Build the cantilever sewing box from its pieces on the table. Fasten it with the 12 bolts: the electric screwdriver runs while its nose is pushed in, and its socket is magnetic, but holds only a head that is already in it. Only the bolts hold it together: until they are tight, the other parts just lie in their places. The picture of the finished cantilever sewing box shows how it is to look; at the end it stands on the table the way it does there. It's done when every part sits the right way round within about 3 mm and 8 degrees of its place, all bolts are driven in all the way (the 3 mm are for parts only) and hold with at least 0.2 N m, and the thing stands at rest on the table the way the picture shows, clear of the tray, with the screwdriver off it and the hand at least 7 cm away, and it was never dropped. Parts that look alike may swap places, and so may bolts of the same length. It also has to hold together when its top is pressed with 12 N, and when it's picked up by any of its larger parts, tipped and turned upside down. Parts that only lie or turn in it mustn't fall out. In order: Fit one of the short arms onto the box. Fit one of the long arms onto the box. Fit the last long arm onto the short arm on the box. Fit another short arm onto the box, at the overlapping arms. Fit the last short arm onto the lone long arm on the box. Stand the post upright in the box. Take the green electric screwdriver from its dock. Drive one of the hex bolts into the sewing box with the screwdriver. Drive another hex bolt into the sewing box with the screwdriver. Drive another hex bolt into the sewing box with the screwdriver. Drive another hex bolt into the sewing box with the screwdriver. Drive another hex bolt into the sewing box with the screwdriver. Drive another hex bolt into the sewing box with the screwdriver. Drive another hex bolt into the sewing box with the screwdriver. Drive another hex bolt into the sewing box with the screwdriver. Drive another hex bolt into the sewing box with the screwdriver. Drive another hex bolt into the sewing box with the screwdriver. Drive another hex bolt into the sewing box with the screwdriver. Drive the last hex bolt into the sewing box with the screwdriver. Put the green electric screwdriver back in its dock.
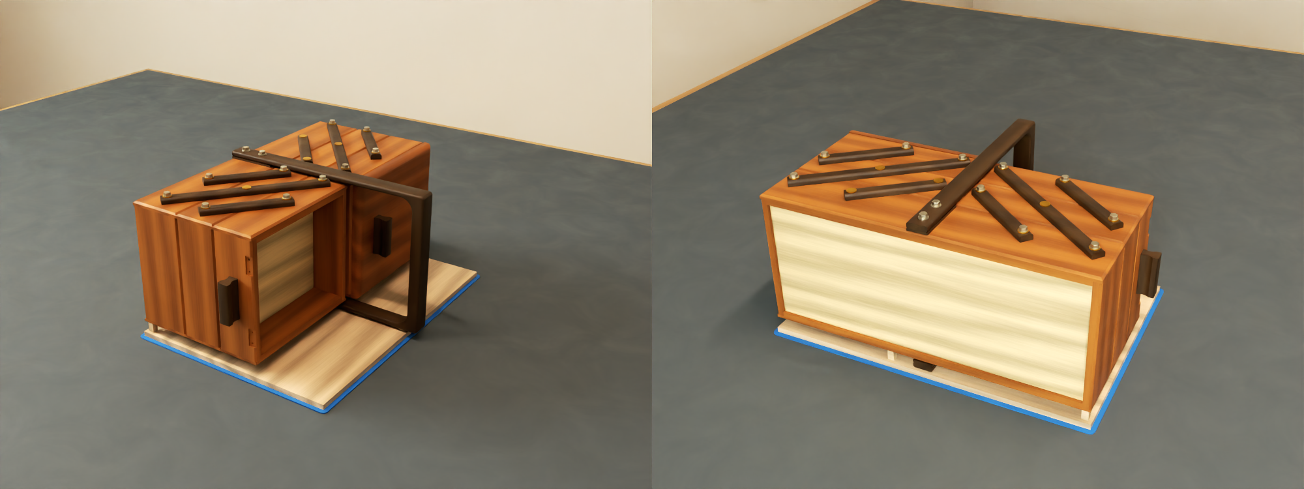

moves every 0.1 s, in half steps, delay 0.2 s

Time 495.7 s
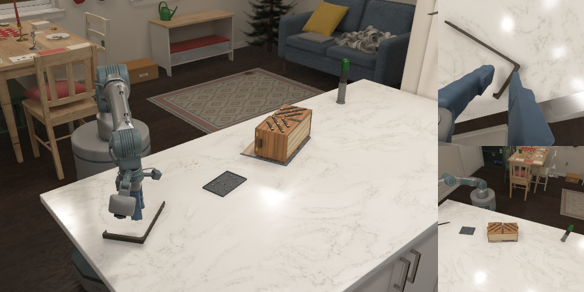C528 R435708524501600504494504400032e408630613

R484538488499512502500
R492526497
R499508502
hold
hold
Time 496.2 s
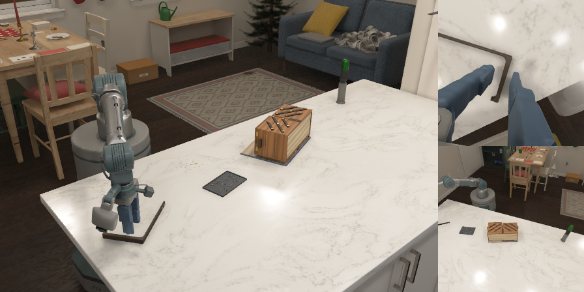C528 R431716520501600503479503402032e406635610

hold
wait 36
R496506505
R494522505
R492536507500502500500
R492542504
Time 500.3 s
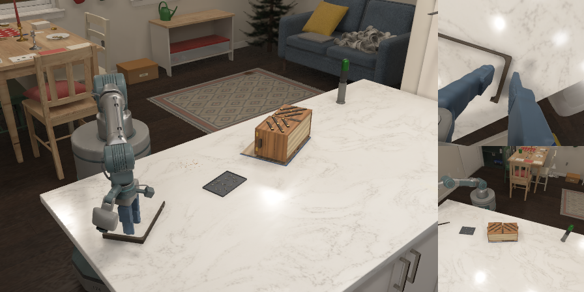C528 R431717521500600503479503402032e406635610

R495538504
R498528503
R502516514
R506504529
R508496546
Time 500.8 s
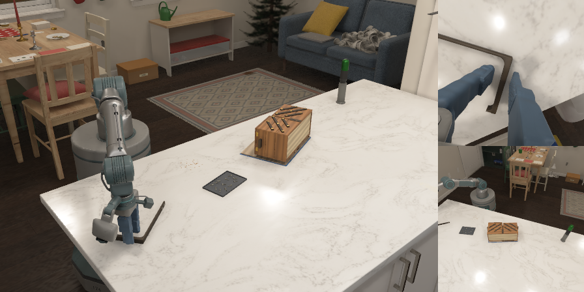C528 R430726521500600503479503402032e406637609

R509496556
R511498560
R511498563
R513496564
R513496564
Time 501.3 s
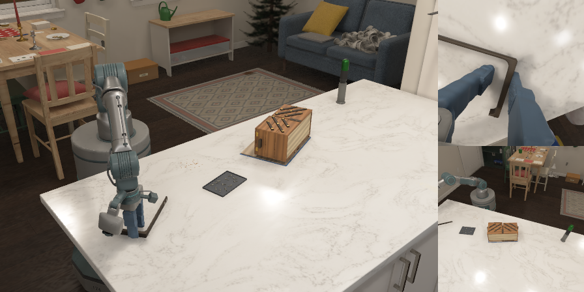C528 R432727533500600502479502402032e407623617

R512496561
R512498561
R514496562
R514496565
R513494564
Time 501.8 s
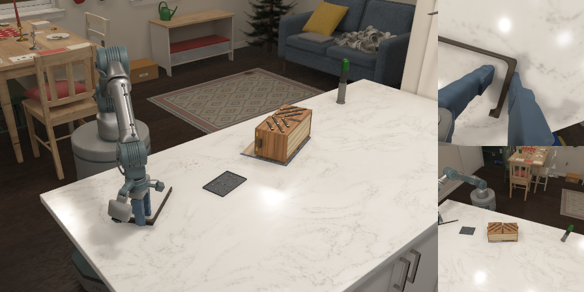C528 R436727548500600502479502402032e409612625

R511494563
R512496561
R512498561
R513498557
R511498550
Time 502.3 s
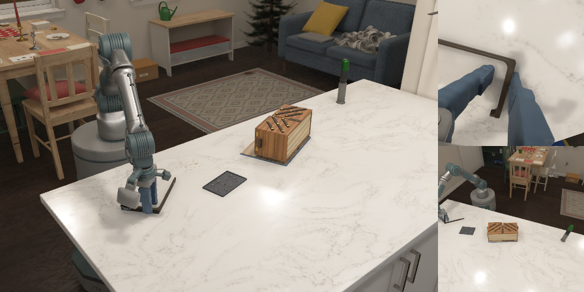C528 R439727563500600502479502402032e410604634

R505498534
R501498518
hold
hold
hold
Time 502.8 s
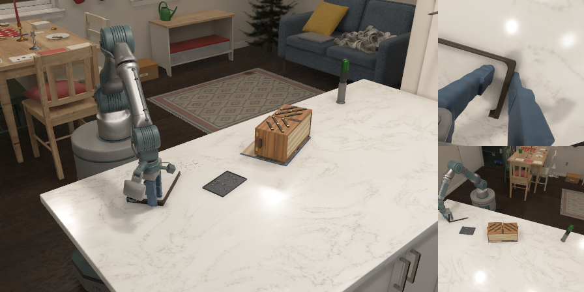C528 R441727572500600502479502402032e410601638

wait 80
R500496497
R496494495
R497484498
R499474502
R500468500
